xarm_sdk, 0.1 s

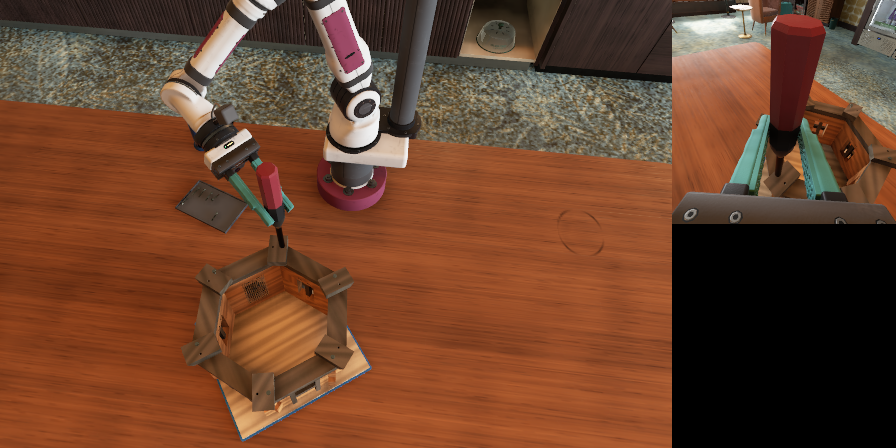R 303 -98 306, 58 70 -42, 77 -64 -1, 30. Camera 707 46 936, -53 -6 -85, -12 99 0
arm.set_servo_cartesian([303.0, -98.4, 305.7, -178.9, -64.9, 49.1])
arm.set_gripper_position(314)

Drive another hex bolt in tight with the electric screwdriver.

arm.set_servo_cartesian([303.1, -98.4, 304.1, -179.2, -64.7, 49.3])
arm.set_gripper_position(0)
